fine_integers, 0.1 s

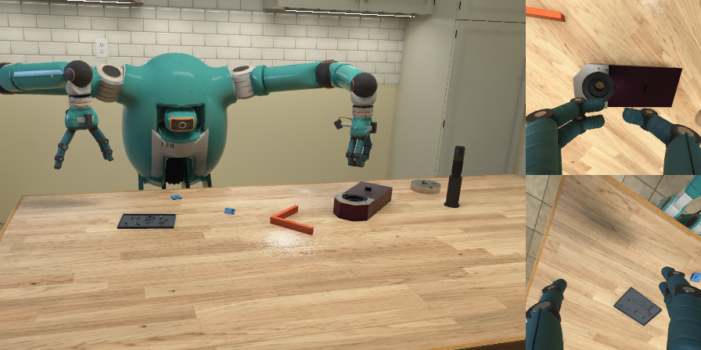R 450 -301 153, 0 0 -100, -52 85 0, 126, tips 0 -75 145, 12 75 147, -12 73 147. L 582 475 146, -3 7 -100, -69 72 7, 21, tips 0 20 129, 12 -19 131, -12 -18 130. Base. Camera 1914 -194 527, -92 26 -28, 26 97 4
45019,-30104,15299,8556,-30223,-57,12610,0,-7538,14549,1151,7459,14686,-1151,7341,14688,58170,47533,14606,11626,-29152,-1127,2133,0,1995,12904,1152,-1870,13082,-1152,-1826,13037,0,0,0

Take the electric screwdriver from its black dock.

45019,-30101,15300,8557,-30225,-59,12610,0,-7496,14625,1151,7449,14693,-1152,7376,14711,58166,47533,19506,11610,-29129,-1152,2172,0,1994,12908,1151,-1877,13075,-1152,-1770,13025,1,13,1
